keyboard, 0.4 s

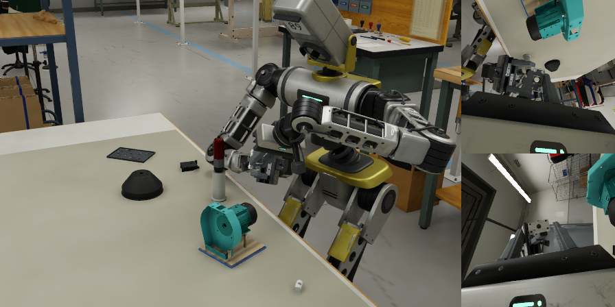R 72 509 1197, -39 -43 -82, -16 90 -40, 59. L 71 488 1146, -43 73 54, -90 -31 -30, 19. Base. Camera 724, 0 38 93, 100 -1 0

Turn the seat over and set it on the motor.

R> a7 r8 s16 L> x6
